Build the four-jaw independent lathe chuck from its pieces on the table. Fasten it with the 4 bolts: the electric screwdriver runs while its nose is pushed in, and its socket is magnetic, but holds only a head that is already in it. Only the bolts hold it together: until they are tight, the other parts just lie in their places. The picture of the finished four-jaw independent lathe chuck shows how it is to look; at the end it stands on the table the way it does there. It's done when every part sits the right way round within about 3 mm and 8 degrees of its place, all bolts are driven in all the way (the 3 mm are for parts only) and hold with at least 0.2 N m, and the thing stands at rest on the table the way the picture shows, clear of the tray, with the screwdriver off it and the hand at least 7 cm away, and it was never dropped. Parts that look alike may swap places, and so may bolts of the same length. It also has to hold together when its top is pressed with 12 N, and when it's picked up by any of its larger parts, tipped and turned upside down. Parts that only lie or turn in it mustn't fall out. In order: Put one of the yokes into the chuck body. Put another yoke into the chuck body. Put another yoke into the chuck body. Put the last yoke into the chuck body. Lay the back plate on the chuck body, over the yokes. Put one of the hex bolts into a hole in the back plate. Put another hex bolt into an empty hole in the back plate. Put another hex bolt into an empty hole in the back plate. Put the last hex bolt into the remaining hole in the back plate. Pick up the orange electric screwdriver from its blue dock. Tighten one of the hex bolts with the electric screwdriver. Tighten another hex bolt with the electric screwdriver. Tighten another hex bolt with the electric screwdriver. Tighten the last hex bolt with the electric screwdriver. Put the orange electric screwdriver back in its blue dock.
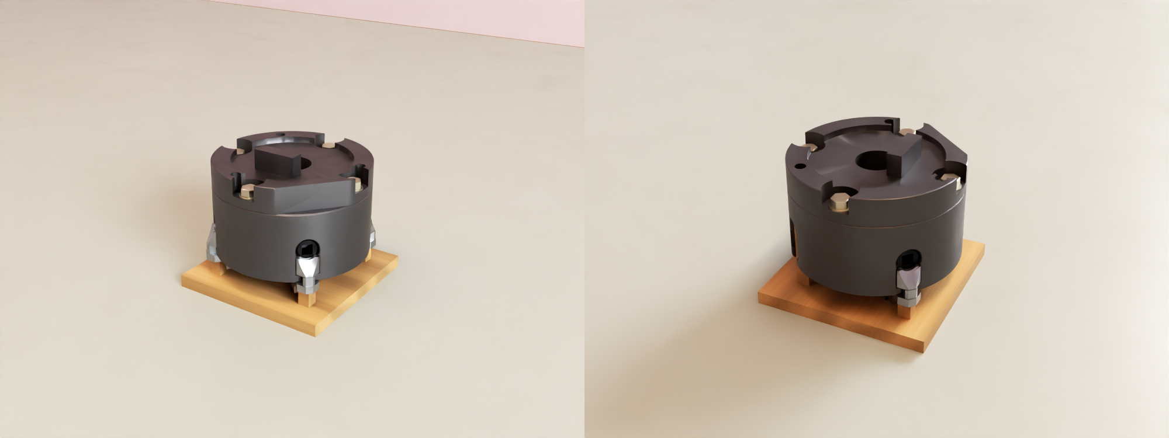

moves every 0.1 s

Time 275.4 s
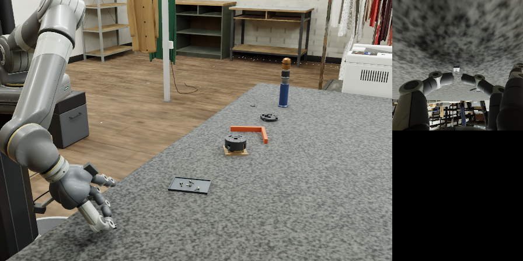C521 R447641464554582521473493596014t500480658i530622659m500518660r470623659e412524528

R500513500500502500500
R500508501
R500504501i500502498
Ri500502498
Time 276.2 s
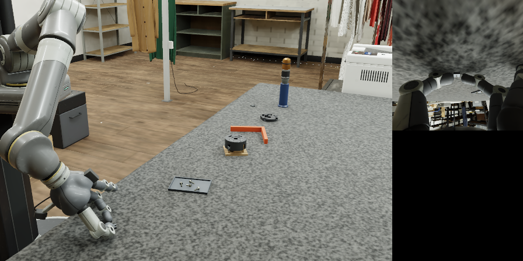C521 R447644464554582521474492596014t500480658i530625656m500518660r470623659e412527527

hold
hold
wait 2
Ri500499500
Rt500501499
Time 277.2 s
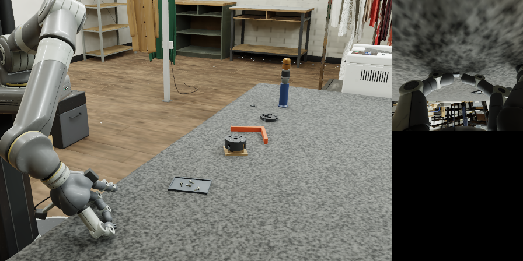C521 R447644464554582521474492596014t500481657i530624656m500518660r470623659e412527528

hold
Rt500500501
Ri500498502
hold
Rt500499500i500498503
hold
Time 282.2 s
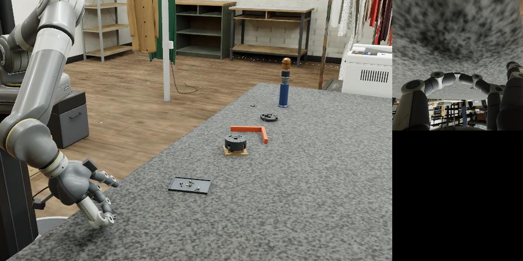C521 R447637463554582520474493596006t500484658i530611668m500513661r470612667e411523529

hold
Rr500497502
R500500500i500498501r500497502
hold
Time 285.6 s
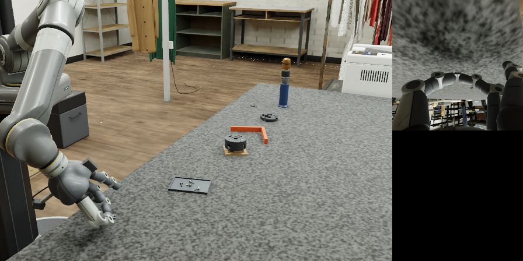C521 R447637463554582520474493596005t500484658i530606671m500512661r470605671e411523529

hold
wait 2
Rm500496498
hold
hold
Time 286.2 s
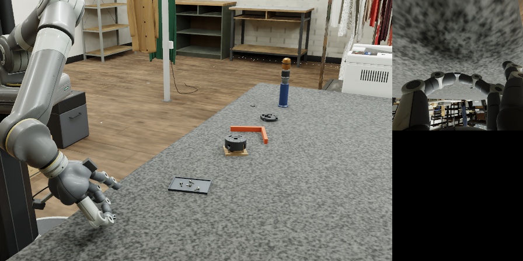C521 R447637463554582520474493596005t500484658i530606671m500512660r470605671e411523529

hold
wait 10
R501500502500498501500
R506499507498493504500
R513498513496486507500
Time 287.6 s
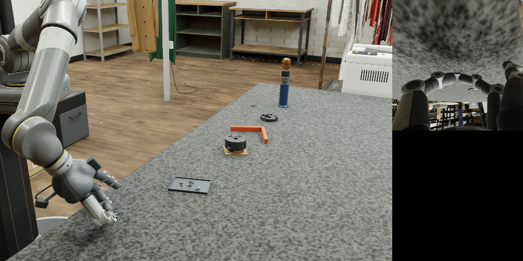C521 R449637466549584523467494594005t500484658i530606671m500512660r470605671e413522530

R518496519495480510500
R520496523494477512500
R520496524493476511500t500503498
R520496525493475510500
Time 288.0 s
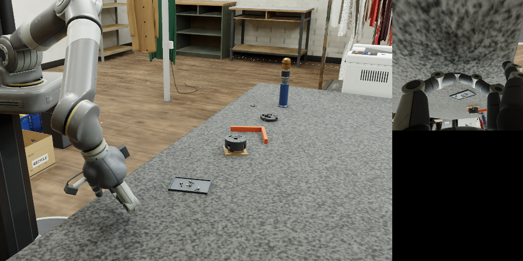C521 R457636476526593527437495577005t500484658i530605671m500512660r470605671e420522539

R521496526492474509500
R522496527491474508500
R522496529491473506500
R521496528492472504500
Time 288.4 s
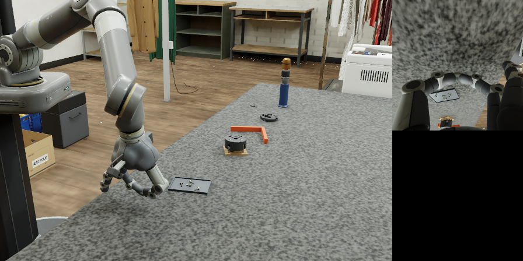C521 R465634486507597522414495551005t500484658i530605671m500512660r470605671e428520552

R520496527493473503500
R519496527493474502500
R520496528494474501500
R520496529494473500500
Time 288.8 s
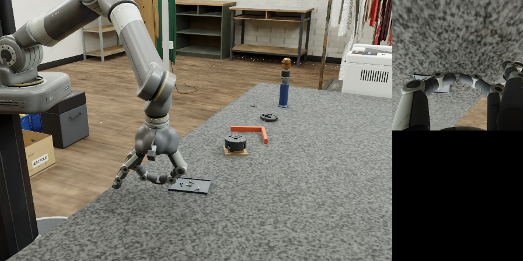C521 R475633500497599511400496506005t500484658i530605671m500512660r470605671e431516564

R521496530495472500500
R523494531496471499500
R523495531497471499500
R523496531498471499500
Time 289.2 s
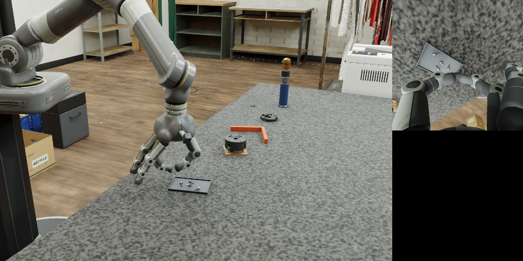C521 R485630513495600503408497462005t500484658i530605671m500512660r470605671e432512574

R522497531498471499500
R521497530498471499500
R520496528499472499500
R521496527499473500500
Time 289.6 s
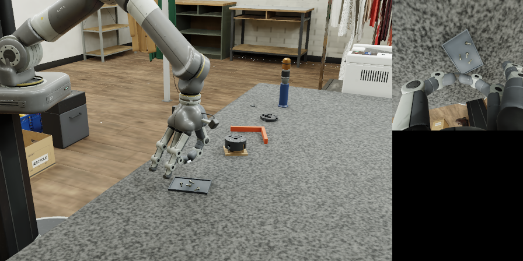C521 R494629526496600498434496425005t500484658i530605671m500512660r470605671e432509581

R522496529498473500500
R522496530498472499500
R521496529498471498500
R520496528497472498500
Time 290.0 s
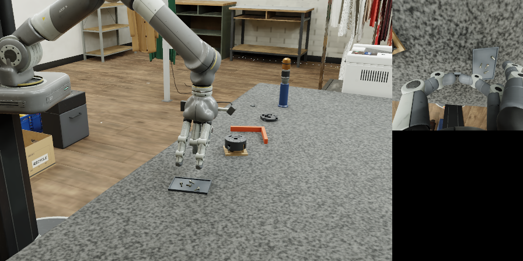C521 R503628538499600494467494406005t500484658i530605671m500512660r470605671e431508586

R520496527497473498500
R519497527497474497500
R518497526497474495500
R518496527497473494500
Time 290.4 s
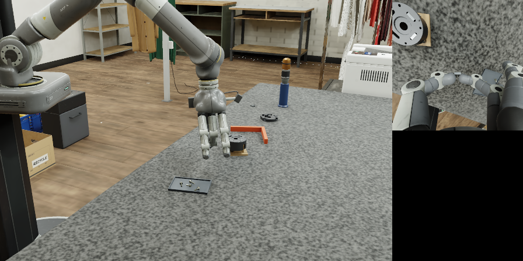C521 R513626551509599490513489402005t500484658i530605671m500512660r470605671e430506590

R519496528498472493500
R519497528498473493500
R519496527499473491500
R518495527500473490500
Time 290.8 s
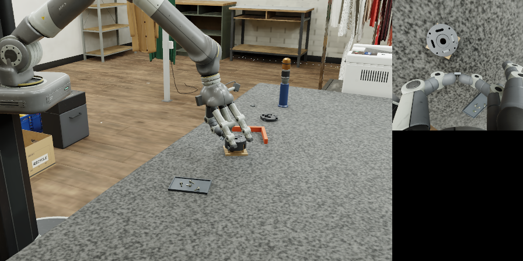C521 R522624564524597494552482416005t500484658i530605671m500512660r470605671e427502589

R517496524502474490500
R516497522503474490500
R515500519504476490500
R513501517504479491500
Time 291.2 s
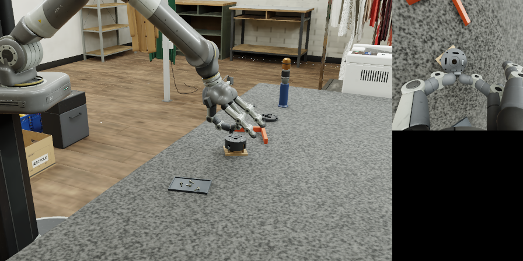C521 R529623573536593507575475438005t500484658i530605671m500512660r470605671e425501579

R509504511503486494500
R505506505502494496500
R502504501502498498500
hold
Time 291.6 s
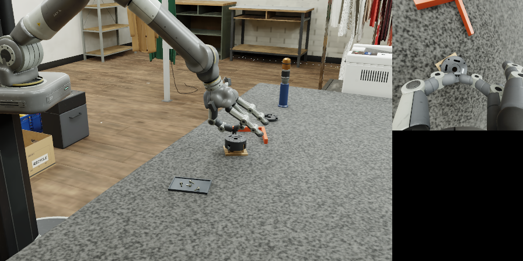C521 R532625576541590515581472449005t500484658i530605671m500512660r470605671e425503572

R500500499
hold
hold
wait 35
Rm500497499
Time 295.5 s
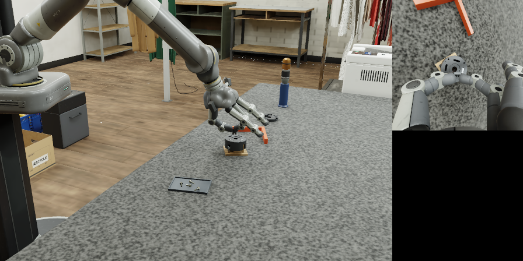C521 R532625576541590515581472448005t500484658i530605671m500512660r470605671e425503571

hold
hold
Rt500503498m500496498
hold
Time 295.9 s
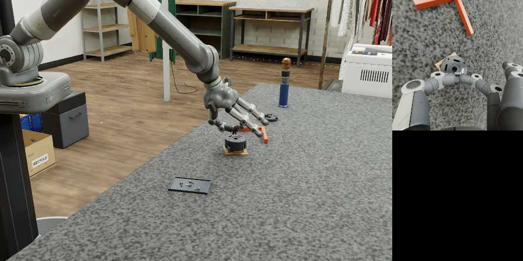C521 R532625576541590515581472448005t500485658i530605671m500513661r470605671e425503571

hold
hold
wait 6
R501501502t500504498m500494497r500499500
R505502507t500505498i500496503m500492496r500496502
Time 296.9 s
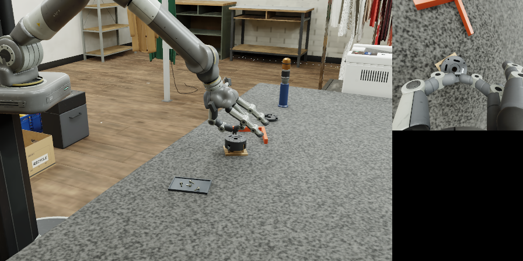C521 R532625577541590515581472448005t500485658i530605671m500513661r470605671e425504571

R509504512i500493504r500494503
R512506515i500492504m500491495r500493504
R512507514t500505497i500495502r500494503
R507506509i500496502r500495502
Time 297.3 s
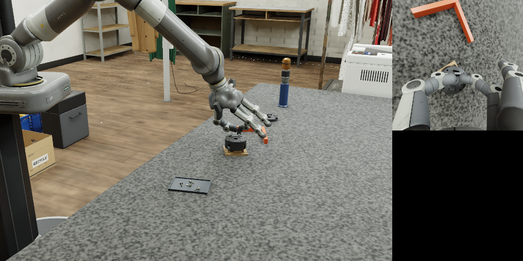C521 R536627582540590515581472448004t500485658i530598675m500513661r470599674e429507575

R503504504500500499500i500497501
R501503501501501498500
R501504501503501496500
R500504500508500492500
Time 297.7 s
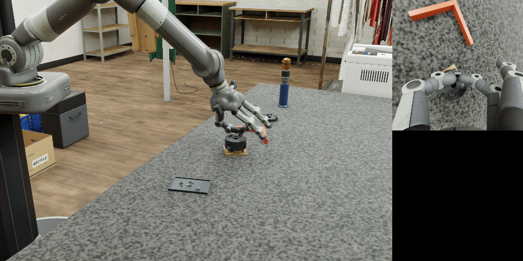C521 R538630584543589517580471447004t500485658i530595676m500513661r470595676e429508574

R498503498513499489500e488509447
R497502497514499488500
R497503497513499489500e483525436
R498503497512498490500
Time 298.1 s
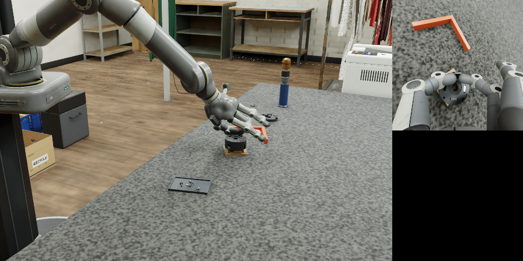C521 R537630584557576533575468442004t500485658i530595676m500513661r470595676e423514550

R498502497509498492500
R499501498505499496500
hold
hold
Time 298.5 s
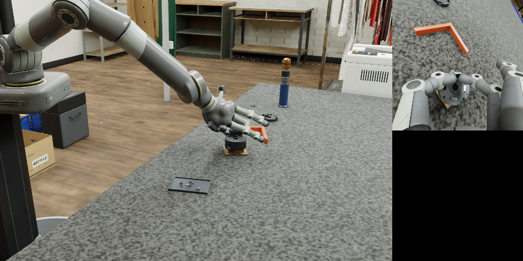C521 R537630583561569539574468441004t500485657i530595676m500513661r470595676e419522538

hold
Rt500504498
hold
hold
hold
hold
hold
Rm500490494
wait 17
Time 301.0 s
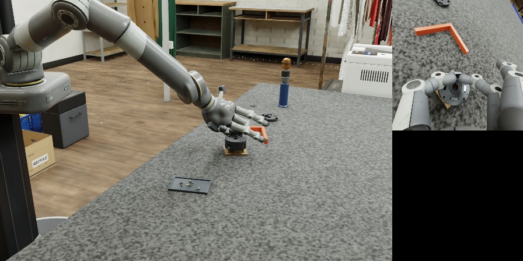C521 R537630583561569540574468441004t500485657i530595676m500513661r470595676e419522538

Rt500504499
hold
hold
Rt500504498m500490494
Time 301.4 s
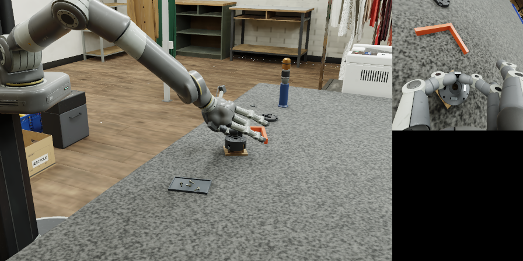C521 R537630583561569540574468441004t500485658i530595676m500513661r470595676e419522538

hold
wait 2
R500501500500500499500
hold
R500502500501500500500
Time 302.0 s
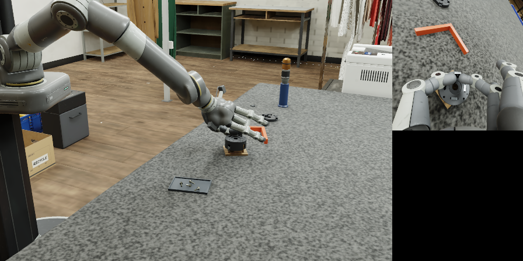C521 R537630583561568540574468441004t500485658i530595676m500513661r470595676e419522537

R499502500504500499500
R498503500508500498500
R499503499511500500500
R501503498513500503500
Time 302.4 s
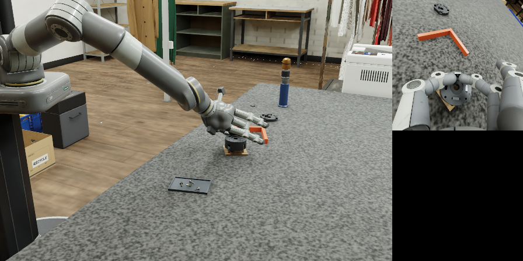C521 R537630583561563548574476437004t500485658i530595676m500512661r470595676e416529531

R501503498514500506500
R501503498513501507500
R501503499511502507500
R501503499509502505500
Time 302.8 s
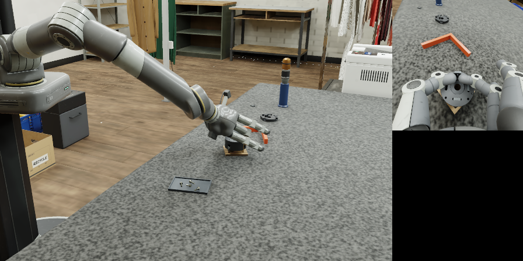C521 R537631583556559558574495433004t500485658i530595676m500512660r470595676e418534529

R501501499505502503500
R500501499502502502500
R500501499501501501500
hold
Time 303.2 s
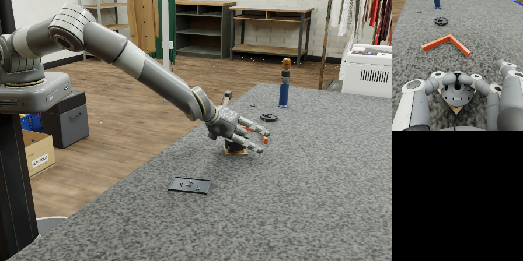C521 R537631582556558560573500432004t500484659i530595676m500512660r470595676e418535529

hold
hold
Rm500492495
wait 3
Rt500503498m500494497
Rt500501499m500499499
Rt500499500m500501500
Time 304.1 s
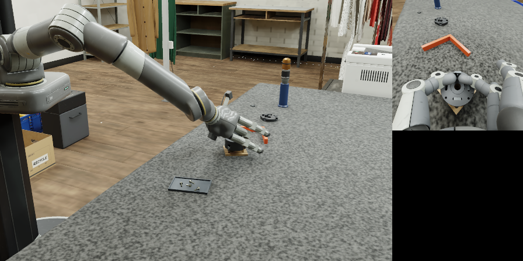C521 R537631582556558560573500432004t500484658i530595676m500512660r470595676e418535529

Rt500497500m500503500
Rt500496500m500504500
Rt500495500m500504500
Ri500502499m500503500r500502499
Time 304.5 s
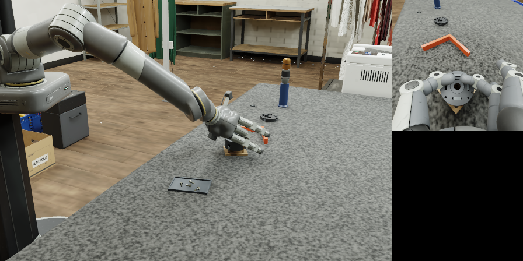C521 R537631582556558559573500432010t500482658i530595676m500515660r470595676e418535529

Rt500496501m500502500
R499499500i500504498r500504498
R497495497i500503499r500503499
R495491494
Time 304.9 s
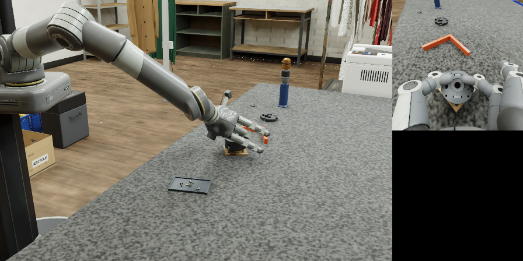C521 R536630581556558559573500432015t500478658i530599674m500517660r470599674e417534529

R492488490t500501500i500512494r500512493
R491489491i500518489r500518489
R495494495i500518488r500519488
Ri500514489r500515490e501496503
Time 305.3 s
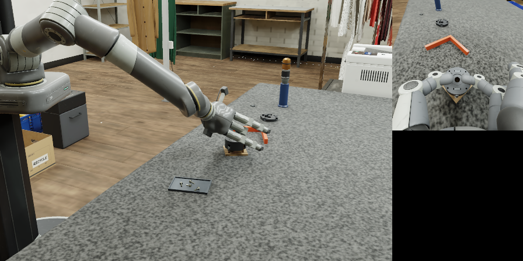C521 R533627578556558559573500432014t500479658i530616664m500517660r470617663e414531527

Rt500501500i500509493r500509493
R500500500i500506495
Rr500502498
Ri500502499r500503497
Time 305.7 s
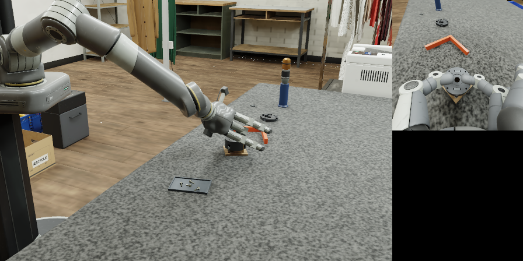C521 R533627578556558559573500432014t500480658i530624658m500517660r470622659e414530528

hold
hold
Rr500504496
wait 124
R500499500
R500493500
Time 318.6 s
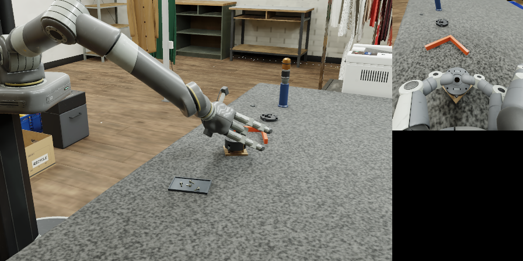C521 R533627578556558559573500432014t500480658i530625657m500517660r470622659e414530528

R500486500
R500480500
R499477500
R499483500
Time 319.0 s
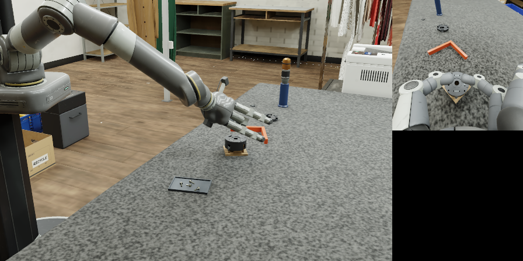C521 R533618578556558559573500432014t500480658i530625657m500517660r470622659e413524529

hold
hold
hold
hold
hold
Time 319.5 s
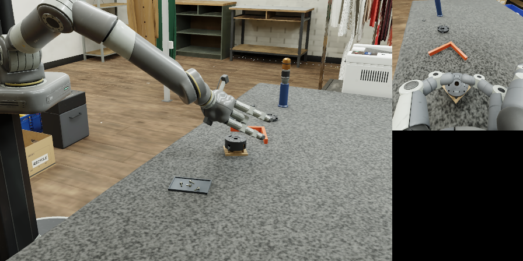C521 R533617578556558559573500432014t500480658i530625657m500517660r470622659e412523530

hold
hold
B502500503
R501500506500499500500 B510500512
R502500519500497500500 B521501527
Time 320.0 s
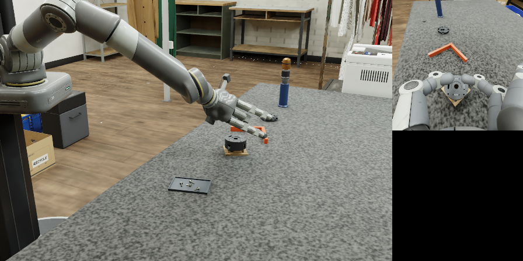C521 R535617579555558560574500432014t500480658i530625657m500517660r470622659e415523530

R504502534500495501500 B532502547
R502501547500493501500 B541503561
R499500545499494500500 B549504569
R497501534499495500500 B555505575
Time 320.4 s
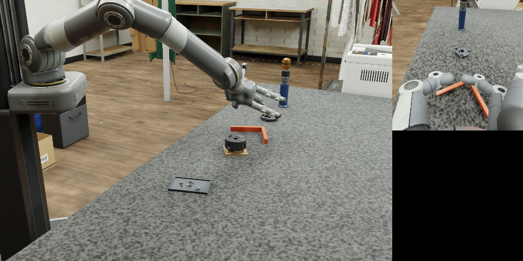C521 R553617633536558573589500455014t500480658i530625657m500517660r470622659e446523548

R496500524500496500500 B558505578
R497500514 B558506576
B556506573
R501499497 B551505565
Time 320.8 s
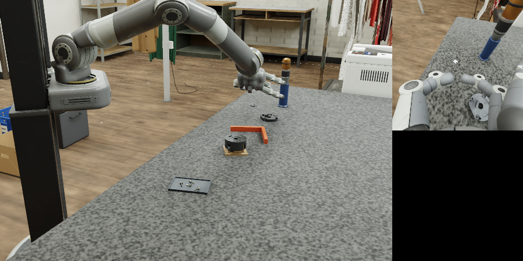C521 R562617685517558579598500479014t500480658i530625657m500517660r470622659e480523577

R506500486500502500500 B544504554
R510499478500504500500 B536503542
R512499473500505500500 B525503529
R515499468501505500500 B514502515
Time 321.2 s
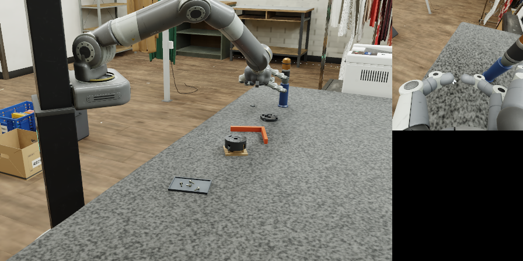C521 R569617702511559580599500486014t500480658i530625657m500517660r470622659e497523593

R517498464501506499500
R517499466500506500500
R510500479500503500500
R504500493500501500500
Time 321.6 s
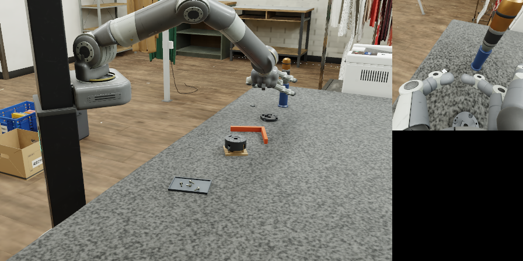C521 R576617690517558580598500479014t500480658i530625657m500517660r470622659e496523587

R501500498
hold
R500500499
hold
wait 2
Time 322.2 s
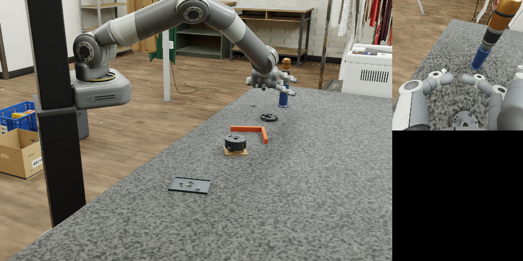C521 R576617689517558579598500479014t500480658i530625657m500517660r470622659e496523587

B500500500
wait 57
R497500499499500500500
R486500495494500501500
R474501490488500503500
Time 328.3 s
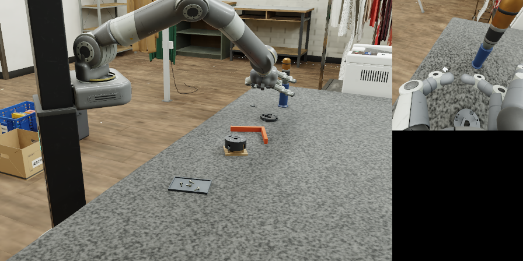C521 R574617689517560578598500479014t500480658i530625657m500517660r470622659e495519588

R463501487483500504500
R457502485479500504500
R453503483476499505500
R450502484475498505500e464456553
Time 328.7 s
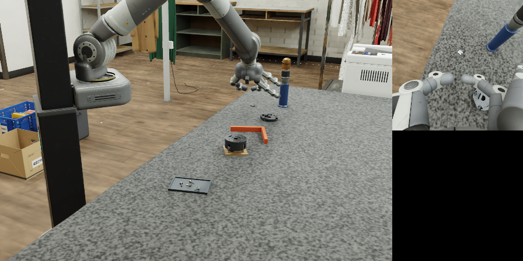C521 R555619681512582556598500479014t500480658i530625657m500517660r470622659e483498603

R452501486473495505500e467467548
R454502488470490505500e474478545
R461505492470485503500
R468507498472481501500
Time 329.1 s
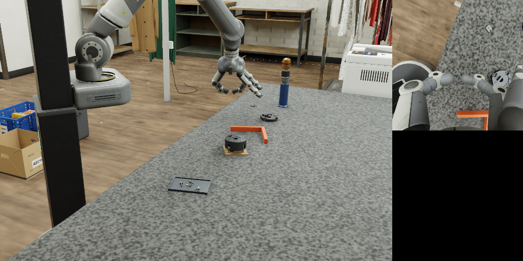C521 R537620676503597525599499489014t500480658i530625657m500517660r470622659e471487622

R480507507480475500500
R492508516488471499500
R509509524491471498500
R525509532491473497500
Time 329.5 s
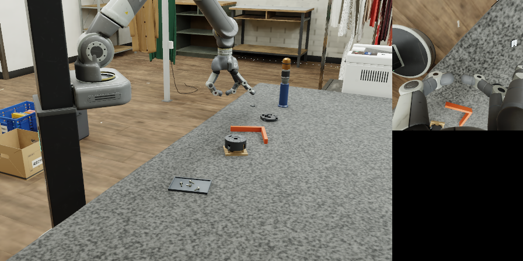C521 R530624679501600501596499528014t500480658i530625657m500517660r470622659e472491634

R534509536488478493500
R538508536484483488500
R538506537481490485500
R538506537481496483500
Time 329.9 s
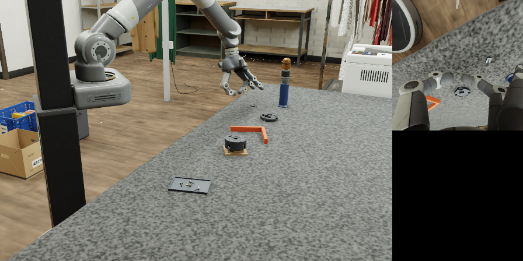C521 R546627694515597482583498556014t500480658i530625657m500517660r470622659e476505656

R537507534483499484500
R534507530486500485500
R525508522490500488500
R514510513494500493500
